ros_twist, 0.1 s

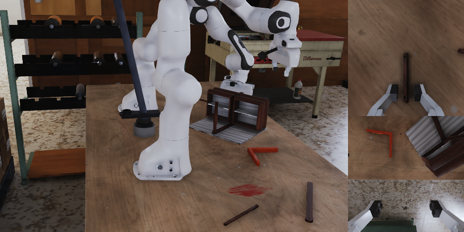R 558 -192 335, 0 0 -100, 0 100 0, 80. L 593 375 24, -38 -43 -82, -75 66 0, 25. Camera -231 -1581 674, 22 91 -34, 98 -22 3

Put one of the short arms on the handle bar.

right_twist: {linear: {x: 0.000, y: 0.000, z: 0.000}, angular: {x: 0.00, y: 0.00, z: 0.00}}
right_gripper: {position: 0.080}
left_twist: {linear: {x: 0.000, y: 0.001, z: -0.005}, angular: {x: 0.00, y: 0.00, z: 0.00}}
left_gripper: {position: 0.025}
